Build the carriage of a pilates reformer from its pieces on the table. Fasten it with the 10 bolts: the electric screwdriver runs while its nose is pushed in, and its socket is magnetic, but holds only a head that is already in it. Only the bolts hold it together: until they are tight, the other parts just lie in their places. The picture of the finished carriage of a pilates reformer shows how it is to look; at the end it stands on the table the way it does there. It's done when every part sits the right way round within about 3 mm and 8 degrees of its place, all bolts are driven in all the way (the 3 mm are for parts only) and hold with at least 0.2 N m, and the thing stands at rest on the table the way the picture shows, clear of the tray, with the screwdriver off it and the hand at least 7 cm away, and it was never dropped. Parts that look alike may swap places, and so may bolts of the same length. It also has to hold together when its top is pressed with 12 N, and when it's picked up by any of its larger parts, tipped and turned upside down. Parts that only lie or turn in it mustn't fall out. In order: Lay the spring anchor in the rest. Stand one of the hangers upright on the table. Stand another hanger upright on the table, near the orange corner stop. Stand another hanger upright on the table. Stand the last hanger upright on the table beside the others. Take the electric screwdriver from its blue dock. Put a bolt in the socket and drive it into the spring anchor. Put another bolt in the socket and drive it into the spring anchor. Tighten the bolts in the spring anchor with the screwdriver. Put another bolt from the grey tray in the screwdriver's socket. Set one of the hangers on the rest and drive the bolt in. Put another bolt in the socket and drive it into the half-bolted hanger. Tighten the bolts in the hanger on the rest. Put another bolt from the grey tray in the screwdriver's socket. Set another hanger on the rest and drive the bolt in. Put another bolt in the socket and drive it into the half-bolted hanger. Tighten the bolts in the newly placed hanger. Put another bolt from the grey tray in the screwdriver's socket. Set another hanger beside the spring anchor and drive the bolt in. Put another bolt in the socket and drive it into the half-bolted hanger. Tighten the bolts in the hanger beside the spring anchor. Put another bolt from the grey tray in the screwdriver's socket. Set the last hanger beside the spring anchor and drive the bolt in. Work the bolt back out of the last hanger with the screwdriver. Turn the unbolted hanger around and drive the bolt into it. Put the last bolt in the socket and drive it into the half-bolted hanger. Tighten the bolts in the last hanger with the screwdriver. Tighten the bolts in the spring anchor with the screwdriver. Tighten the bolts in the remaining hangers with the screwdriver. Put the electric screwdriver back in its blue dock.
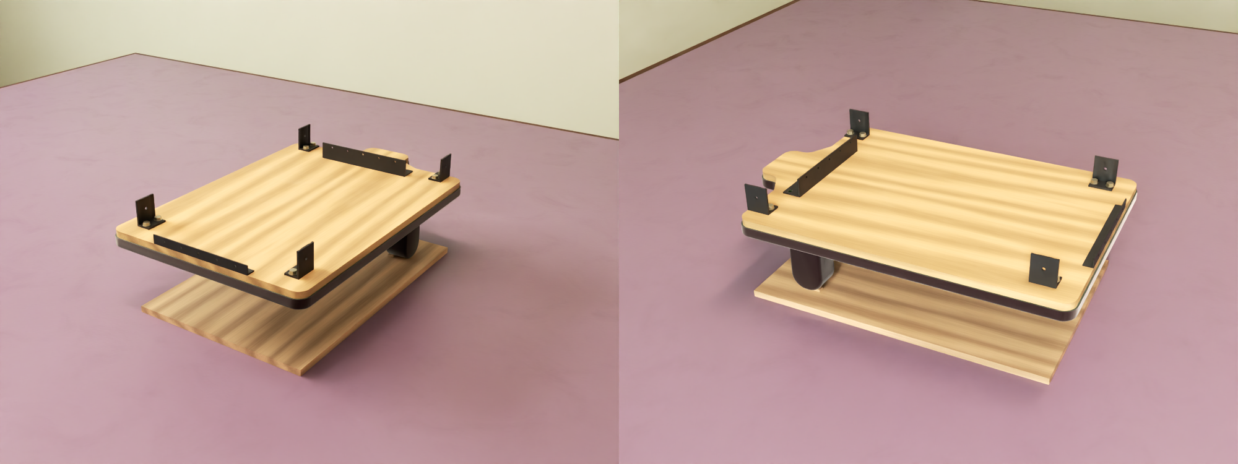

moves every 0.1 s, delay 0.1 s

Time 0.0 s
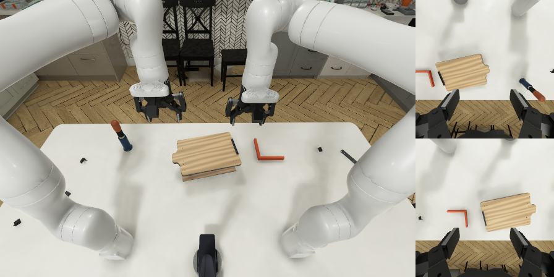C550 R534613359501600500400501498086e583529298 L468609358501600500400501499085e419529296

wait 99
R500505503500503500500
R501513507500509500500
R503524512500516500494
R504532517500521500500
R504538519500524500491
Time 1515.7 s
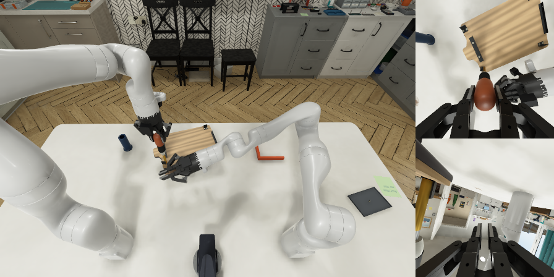C550 R458670341407522470536530412011e604636390 L454640365502600504599499487034e420529297

hold
L500499501
L500503501
L500507502
L501507502
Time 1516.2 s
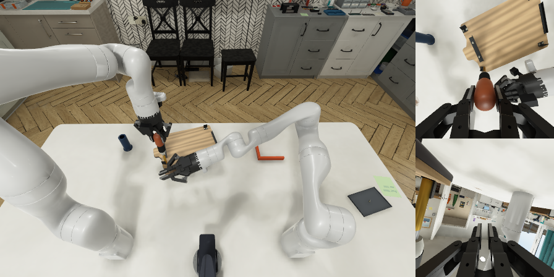C550 R458670341407522470536530412011e604636390 L454641365502600504599499487034e420529297

L500504501
L500499500
L500496500
L500495500
hold
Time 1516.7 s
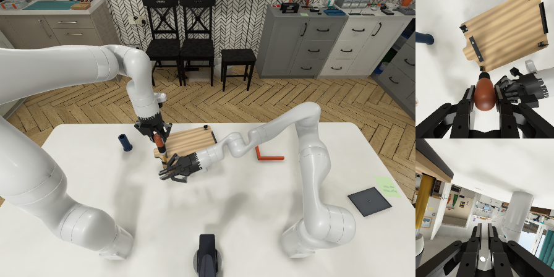C550 R458670341407522470536530412011e604636390 L454641365502600504599499487034e421529297

hold
L501497500
hold
hold
L500499500
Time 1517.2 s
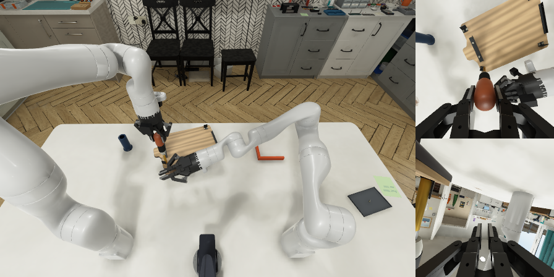C550 R458670341407522470536530412011e604636390 L454640365502600504599499488034e420529297

hold
hold
hold
hold
hold
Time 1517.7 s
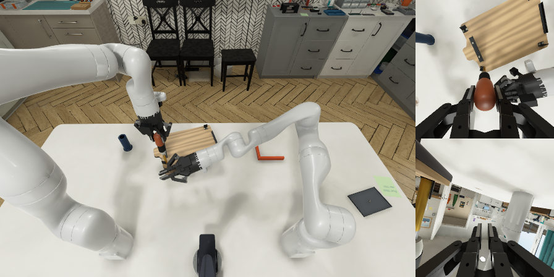C550 R458670341407522470536530412011e604636390 L454640365502600504599499487034e420529297

hold
hold
hold
hold
hold
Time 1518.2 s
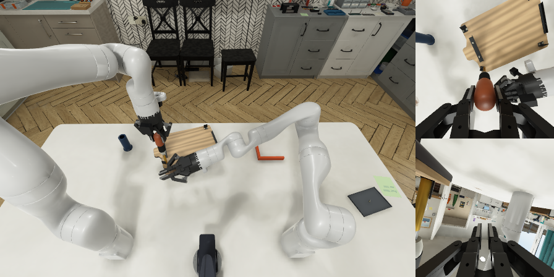C550 R458670341407522470536530412011e604636390 L454640365502600504599499487034e420529297

hold
hold
hold
hold
hold
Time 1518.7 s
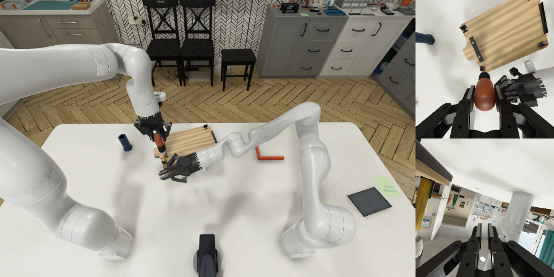C550 R458670341407522470536530412011e604636390 L454640365502600504599499488034e420529297

hold
hold
hold
hold
hold
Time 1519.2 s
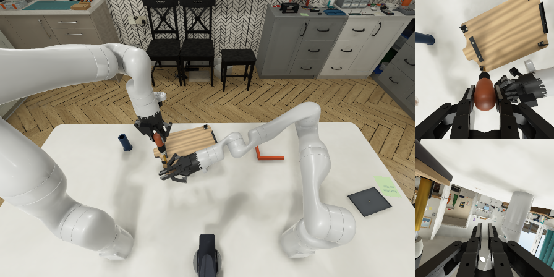C550 R458670341407522470536530412011e604636390 L454640365502600504599499487034e420529297

hold
hold
hold
hold
hold
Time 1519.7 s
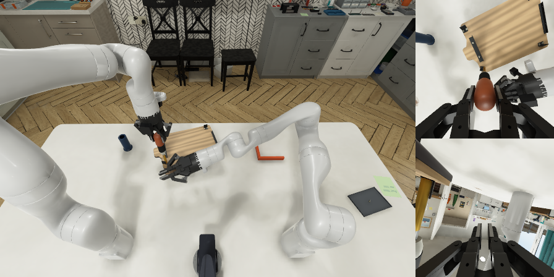C550 R458670341407522470536530412011e604636390 L454640365502600504599499488034e420529297

hold
hold
hold
hold
hold
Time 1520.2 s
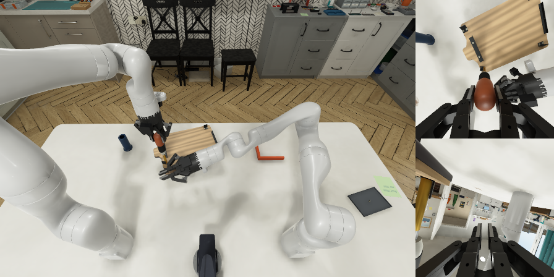C550 R458670341407522470536530412011e604636390 L454640365502600504599499487034e420529297

hold
hold
hold
hold
hold
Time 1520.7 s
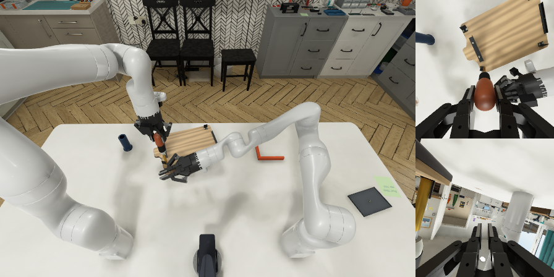C550 R458670341407522470536530412011e604636390 L454640365502600504599499487034e420529297

hold
hold
hold
hold
hold
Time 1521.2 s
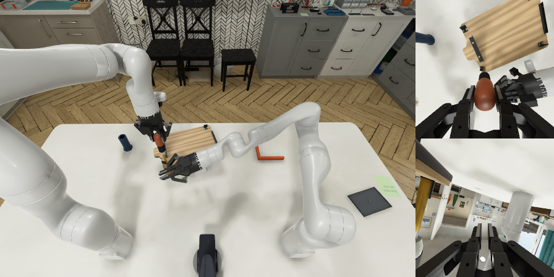C550 R458670341407522470536530412011e604636390 L454640365502600504599499487034e420529297

hold
hold
hold
hold
hold
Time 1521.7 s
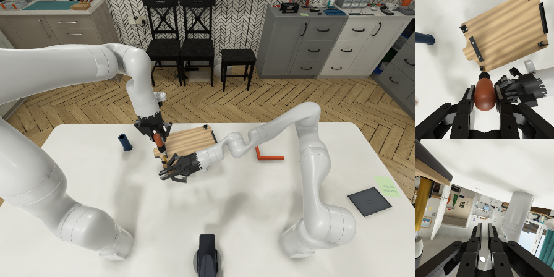C550 R458670341407522470536530412011e604636390 L454640365502600504599499487034e420529297

hold
hold
hold
hold
hold
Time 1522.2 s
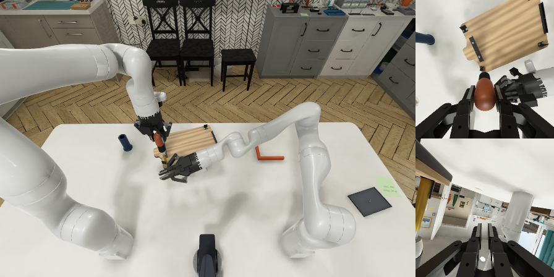C550 R458670341407522470536530412011e604636390 L454640365502600504599499487034e420529297

hold
hold
hold
hold
hold
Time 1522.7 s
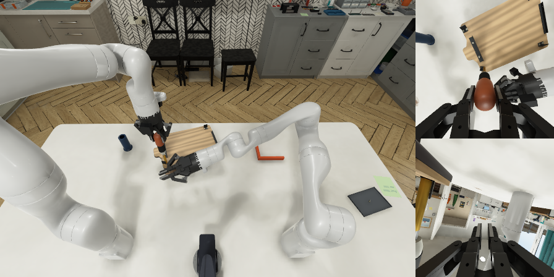C550 R458670341407522470536530412011e604636390 L454640365502600504599499487034e420529297

hold
hold
hold
hold
hold
